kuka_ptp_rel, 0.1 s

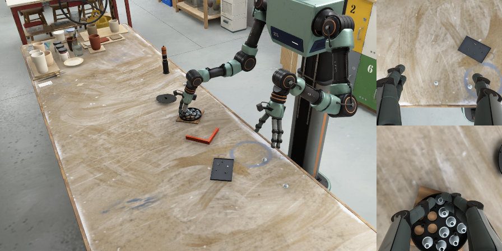R joints 15 2 78 -11 -77 115, 562 -302 32, 26 -22 -94, -42 -90 9, 14, tips 0 -16 145, 12 12 146, -12 17 147. L joints 12 30 120 25 -108 92, 503 359 257, 36 10 -93, -14 -98 -16, 126, tips 0 75 145, 12 -74 147, -12 -74 147. Torso joints 781. Base. Camera 1250 1246 1108, -35 -75 -57, -89 46 -6

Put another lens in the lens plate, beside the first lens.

R: PTP_REL {A1 -0.03, A2 0.03, A3 0.42, A4 0.05, A5 -0.38, A6 -0.08}
R: GRIP(13.8)
R: SET_index({index_x 0.0, index_y 2.9, index_z 0.0})
R: SET_middle({middle_x 0.0, middle_y -1.1, middle_z -0.2})
